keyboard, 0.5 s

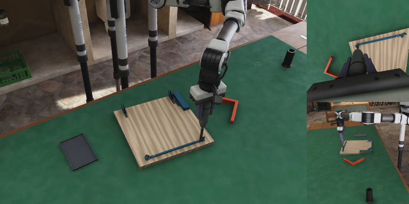R 181 743 765, 1 100 0, -92 1 -39, 35. Base. Camera 896, 0 67 74, 100 0 0

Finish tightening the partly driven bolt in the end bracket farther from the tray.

> r5 x35
